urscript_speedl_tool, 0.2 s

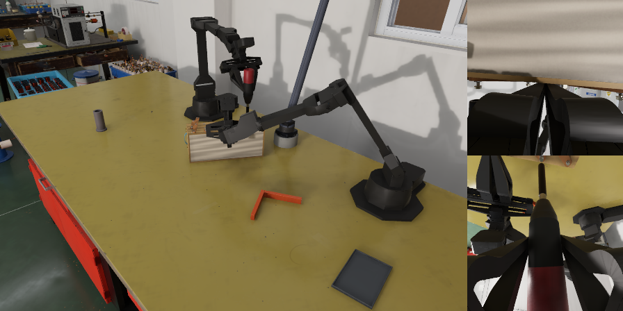R 55 381 1122, 30 67 -68, 92 0 40, 35. L -22 529 1117, -8 31 95, -100 1 -9, 0. Camera 664, 0 50 86, 100 -1 0

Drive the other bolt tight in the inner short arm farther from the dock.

speedl(in_tool([0.000, 0.000, 0.000, 0.00, 0.00, 0.00]), a=5) # right
rq_move(157) # right
speedl(in_tool([0.000, 0.000, 0.000, 0.00, 0.00, 0.00]), a=5) # left
rq_move(255) # left
